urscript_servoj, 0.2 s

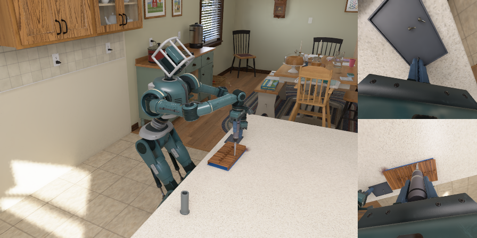R joints 96 19 -83 74 -87 101 59, 531 -79 238, 0 0 -100, -6 -100 0, 33. L joints 56 56 -69 100 70 -85 85, 445 288 15, -1 0 -100, -68 73 0, 2. Torso joints 342. Base. Camera 1035 -1652 985, -45 80 -39, 87 49 0
servoj([1.6736, 0.3311, -1.4404, 1.2892, -1.5195, 1.7554, 1.0305]) # right
rq_move(180) # right
servoj([0.9749, 0.9712, -1.2126, 1.7486, 1.2290, -1.4858, 1.4806]) # left
rq_move(250) # left
set_torso([0.342])
set_base([0.000, 0.000, 0.0000])

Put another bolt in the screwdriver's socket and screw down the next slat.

servoj([1.6751, 0.3311, -1.4395, 1.2895, -1.5186, 1.7570, 1.0311]) # right
rq_move(255) # right
servoj([0.9747, 0.9717, -1.2125, 1.7495, 1.2288, -1.4855, 1.4811]) # left
rq_move(255) # left
set_base([0.000, 0.000, -0.0003])
